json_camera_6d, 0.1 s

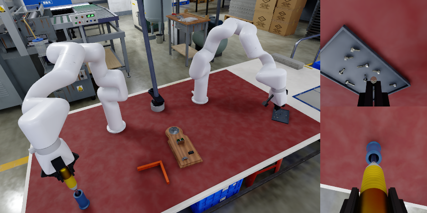R -359 252 720, 6 80 60, 77 -42 48, 34. L 767 1 1242, 35 71 61, -30 -53 79, 1. Camera 858, -6 -80 -60
{"right": {"position": [-0.359, 0.252, 0.720], "rotation": [-0.631, -0.432, 0.644, 0.773, -0.416, 0.479], "gripper": 0.034}, "left": {"position": [0.767, 0.001, 1.242], "rotation": [-0.890, 0.455, -0.026, -0.295, -0.532, 0.794], "gripper": 0.001}}

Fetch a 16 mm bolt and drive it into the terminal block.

{"right": {"position": [-0.358, 0.220, 0.698], "rotation": [-0.631, -0.431, 0.645, 0.773, -0.415, 0.480], "gripper": 0.021}, "left": {"position": [0.723, 0.012, 1.228], "rotation": [-0.922, 0.370, -0.115, -0.308, -0.521, 0.796], "gripper": 0.000}}
